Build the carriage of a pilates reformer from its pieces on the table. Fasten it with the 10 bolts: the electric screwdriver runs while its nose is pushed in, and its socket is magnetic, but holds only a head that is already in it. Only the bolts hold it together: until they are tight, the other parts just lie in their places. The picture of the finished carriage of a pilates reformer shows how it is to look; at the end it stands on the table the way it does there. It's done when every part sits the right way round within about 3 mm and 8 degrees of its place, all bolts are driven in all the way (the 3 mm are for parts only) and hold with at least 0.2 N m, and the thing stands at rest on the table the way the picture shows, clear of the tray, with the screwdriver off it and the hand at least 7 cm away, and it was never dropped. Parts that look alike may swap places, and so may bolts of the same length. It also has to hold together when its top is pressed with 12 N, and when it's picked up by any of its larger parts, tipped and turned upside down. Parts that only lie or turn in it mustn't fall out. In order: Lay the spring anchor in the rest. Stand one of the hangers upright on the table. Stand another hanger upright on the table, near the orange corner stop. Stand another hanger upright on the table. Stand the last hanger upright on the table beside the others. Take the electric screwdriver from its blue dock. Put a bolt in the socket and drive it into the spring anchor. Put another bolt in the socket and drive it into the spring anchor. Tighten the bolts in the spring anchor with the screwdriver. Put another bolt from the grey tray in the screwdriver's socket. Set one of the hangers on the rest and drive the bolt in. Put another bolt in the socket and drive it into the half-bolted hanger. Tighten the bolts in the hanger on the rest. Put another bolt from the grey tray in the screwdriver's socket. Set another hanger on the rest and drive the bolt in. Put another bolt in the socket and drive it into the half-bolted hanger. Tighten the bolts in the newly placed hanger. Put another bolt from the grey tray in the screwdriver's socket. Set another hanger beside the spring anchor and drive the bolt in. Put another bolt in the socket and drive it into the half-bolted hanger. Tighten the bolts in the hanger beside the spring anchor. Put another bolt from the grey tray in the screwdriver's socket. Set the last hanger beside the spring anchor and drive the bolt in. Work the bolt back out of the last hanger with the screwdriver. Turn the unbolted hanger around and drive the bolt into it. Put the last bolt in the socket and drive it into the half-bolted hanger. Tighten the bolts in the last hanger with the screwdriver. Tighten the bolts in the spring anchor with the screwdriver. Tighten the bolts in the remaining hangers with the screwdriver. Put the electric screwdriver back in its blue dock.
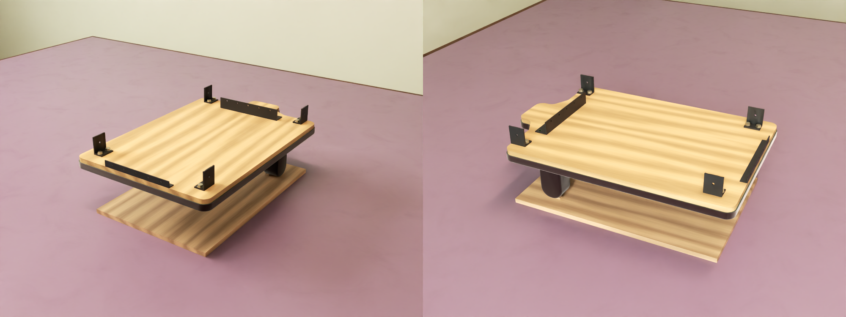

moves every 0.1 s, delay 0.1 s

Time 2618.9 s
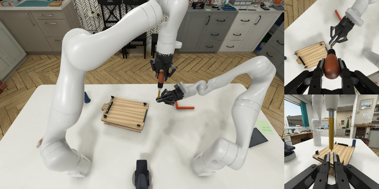C550 R528661372405500468468499595008e639597368 L526614372501600499583499444034e462548329

hold
hold
hold
hold
hold
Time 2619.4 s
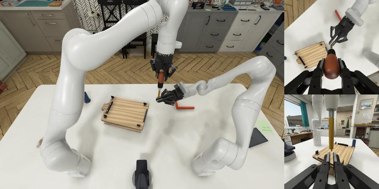C550 R528661372405501468468499595008e639597368 L526614372501600499583499444034e462548329

hold
hold
hold
hold
hold
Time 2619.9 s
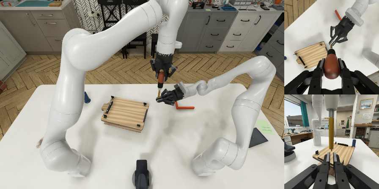C550 R528661372405501468468499595008e639597368 L526614372501600499583499444034e462548329

hold
hold
hold
hold
hold
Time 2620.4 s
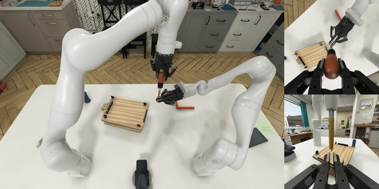C550 R528661372405501468468499595008e639597368 L526614372501600499583499444034e462548329

hold
hold
hold
hold
hold
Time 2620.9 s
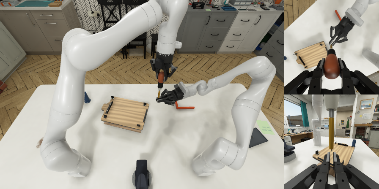C550 R528661372405500468468499595008e639597368 L526614372501600499583499444034e462548329

hold
hold
hold
hold
hold
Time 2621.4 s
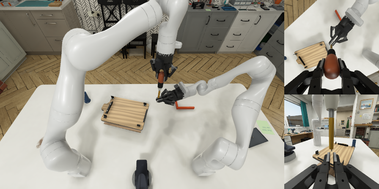C550 R528661372405501468468499595008e639597368 L526614372501600499583499444034e462548329

hold
hold
hold
hold
hold
hold
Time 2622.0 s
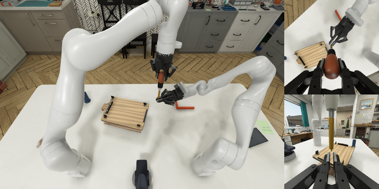C550 R528661372405501468468499595008e639597368 L526614372501600499583499444034e462548329

hold
hold
hold
hold
hold
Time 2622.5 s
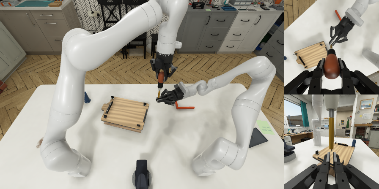C550 R528661372405501468468499595008e639597368 L526614372501600499583499444034e462548329

hold
hold
hold
hold
hold
hold
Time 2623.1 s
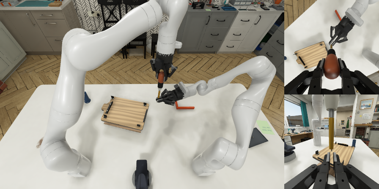C550 R528661372405501468468499595008e639597368 L526614372501600499583499444034e462548329

hold
hold
hold
hold
L500500500
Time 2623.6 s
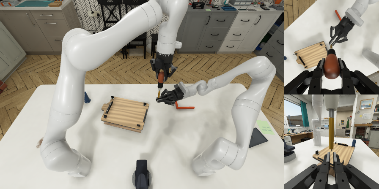C550 R528661372405501468468499595008e639597368 L526614372501600499583499444034e462548329

L500502500
L500504500
L500505501
L500504501
L500503500
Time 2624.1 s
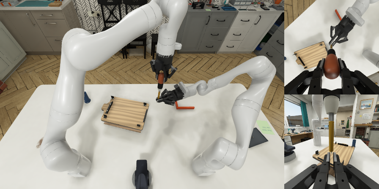C550 R528661372405501468468499595008e639597368 L526616372501600499583499444034e462548329

L500502499
L500501499
L500501500
hold
L500500500
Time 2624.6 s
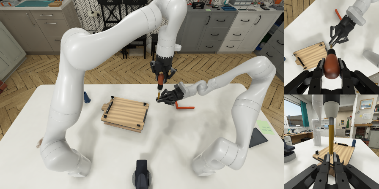C550 R528661372405501468468499595008e639597368 L526617372501600499583499444034e461548329

hold
hold
hold
hold
hold
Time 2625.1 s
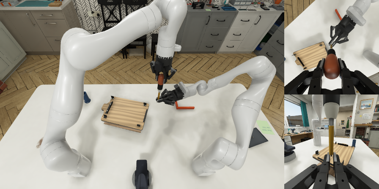C550 R528661372405501468468499595008e639597368 L526618372501600498583499444034e461548329

hold
hold
hold
hold
hold
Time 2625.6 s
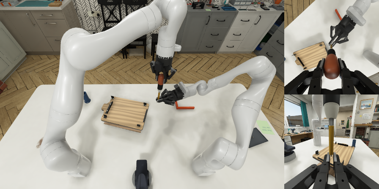C550 R528661372405500468468499595008e639597368 L526618372501600499583499444034e461548329

hold
hold
hold
hold
hold
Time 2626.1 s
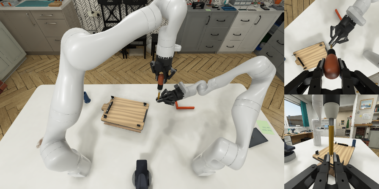C550 R528661372405501468468499595008e639597368 L526618372501600499583499444034e461548329

hold
hold
hold
hold
hold
hold
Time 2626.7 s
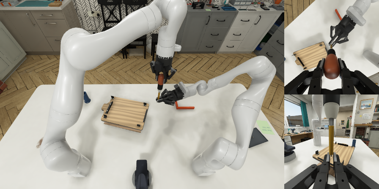C550 R528661372405501468468499595008e639597368 L526618372501600499583499444034e461548329

hold
hold
hold
hold
hold
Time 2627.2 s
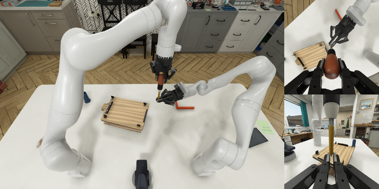C550 R528661372405501468468499595008e639597368 L526618372501600499583499444034e461548329

hold
hold
hold
hold
hold
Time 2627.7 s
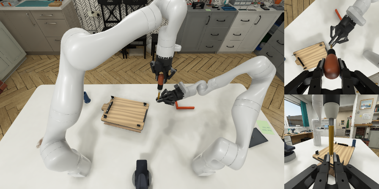C550 R528661372405501468468499595008e639597368 L526618372501600499583499444034e461548329

hold
hold
hold
hold
hold
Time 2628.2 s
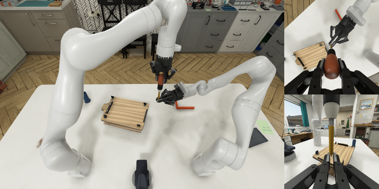C550 R528661372405500468468499595008e639597368 L526618372501600499583499444034e461548329

hold
hold
hold
hold
hold
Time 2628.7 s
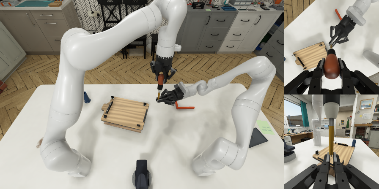C550 R528661372405500468468499595008e639597368 L526618372501600499583499444034e461548329

hold
hold
hold
hold
hold
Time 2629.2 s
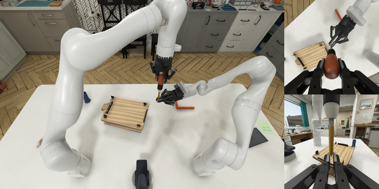C550 R528661372405501468468499595008e639597368 L526618372501600499583499444034e461548329

hold
hold
hold
hold
hold
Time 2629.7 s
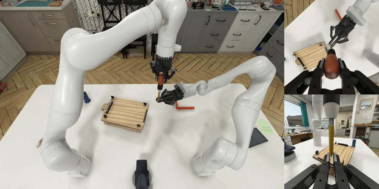C550 R528661372405501468468499595008e639597368 L526618372501600499583499444034e461548329

hold
hold
hold
hold
R500500500500500500492
hold
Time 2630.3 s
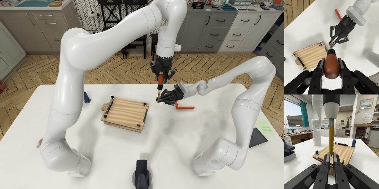C550 R528661372405501468468499595008e639597368 L526618372501600499583499444034e461548329

hold
hold
hold
hold
R499499499
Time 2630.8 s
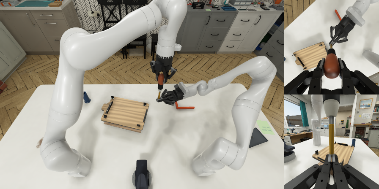C550 R528662372405501469469499595001e640597368 L526617371501600499583499444034e461548329

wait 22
L500501500
L500500500
hold
L500499501
hold
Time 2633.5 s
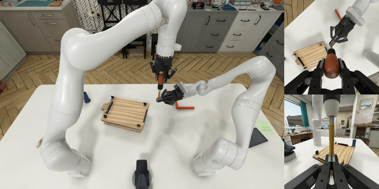C550 R528661372405501468468499595001e639598368 L526617371501600498583498444034e461548329

L500498501
hold
L501497500
hold
hold
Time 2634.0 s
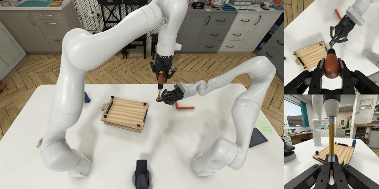C550 R528661372405500468468499595001e639598368 L526616372500600498583498444034e462548329

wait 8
L500498501
hold
hold
hold
L500498500
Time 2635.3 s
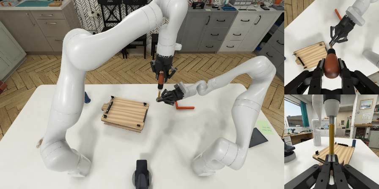C550 R528661372405500468468499595001e639598368 L526616372500600498583498444034e462548329

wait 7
L500497500
hold
L500496500
hold
L499497500
hold
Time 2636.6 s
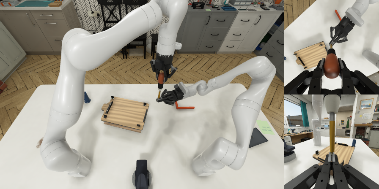C550 R528661372405501468468499595001e639598368 L526615372501600499583499444034e462548329

L500499500
hold
L501499500
hold
hold
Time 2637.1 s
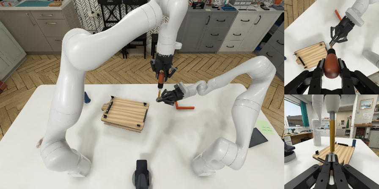C550 R528661372405501468468499595001e639598368 L526615372501600498583499444034e462548329

hold
hold
hold
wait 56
L500501499
L500502499
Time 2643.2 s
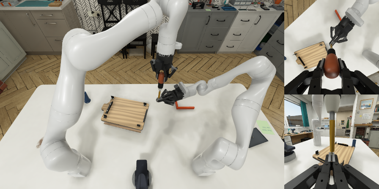C550 R528661372405500468468499595001e639598368 L526615372501600499583499444034e462548329

hold
L500499500500502500500
L500500499500511500500
L500501499500519500500
L500501499500523500500
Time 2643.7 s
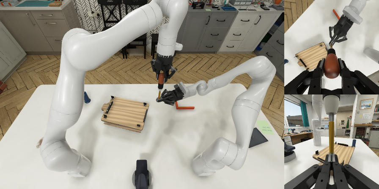C550 R528661372405500468468499595001e639598368 L526616371501600499576499435034e462548329

L500500500500523500500
L501499501500523500500
L501500501500523500500
L500500501500523500500
L500500501500523500500
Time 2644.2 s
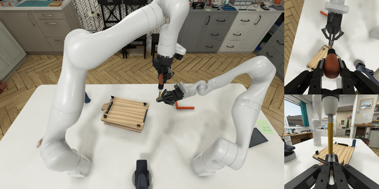C550 R528661372405501468468499595001e639598368 L527616372500600499542499409034e461549331

L500500500500523500500
L500500499500523500500
L500500499500523500500
L500500500500523500500
L500500500499523500500
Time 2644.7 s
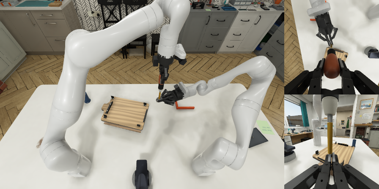C550 R528661372405501468468499595001e639598368 L527616371499600499499499400034e461550333

L500500500499523500500
L500500500500523500500
L500500500500523500500
L500500500500523500500
L500500500500520500500
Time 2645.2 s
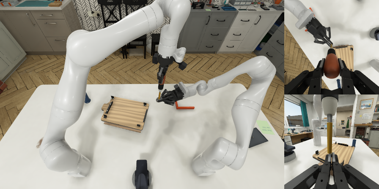C550 R528661372405501468468499595001e639598368 L528616371499600499457499410034e460550335

L500500500499507500500
L500500500499496500500
L500500500500494500500
hold
hold
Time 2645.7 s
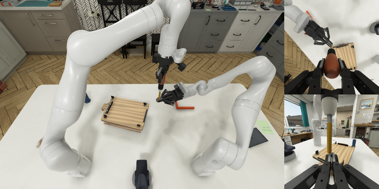C550 R528661372405501468468499595001e639598368 L528616371499600499451499413034e460551335

hold
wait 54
L500498500
L500495500
L500493500
L500493500
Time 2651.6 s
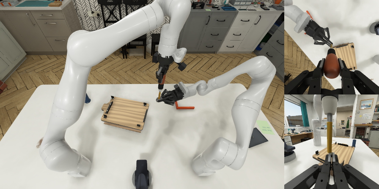C550 R528661372405500468468499595001e639598368 L528615371499600499451499413034e461551335

hold
hold
hold
hold
hold
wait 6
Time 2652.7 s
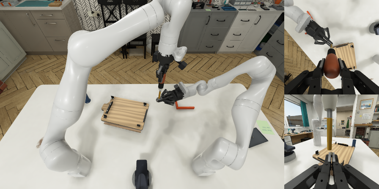C550 R528661372405501468468499595002e639598368 L528614371499600499451499413034e461551335

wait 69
L501501501500500501500
L501503502501500501500
L501504502
L500502501
hold
L500500500500497500500
